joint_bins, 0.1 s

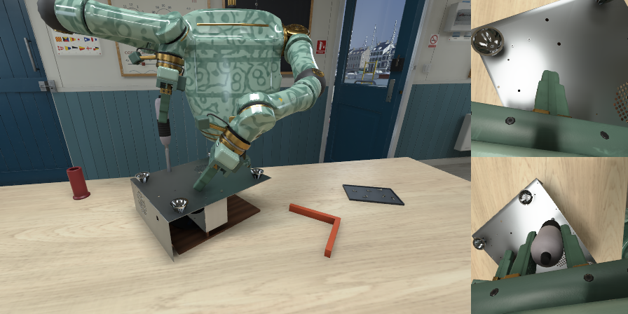R joints 106 49 -106 131 -134 112 -51, 372 -230 260, 9 -22 -97, -99 -13 -6, 31. L joints 65 -3 -73 51 105 -69 146, 510 -142 121, -6 -61 -79, -100 9 1, 0. Torso joints 362. Base. Camera 980 -120 364, -93 13 -35, 14 99 -1

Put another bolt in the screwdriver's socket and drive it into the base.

128 128 128 128 128 128 128 48 128 128 128 128 128 128 128 0 128 128 128 128
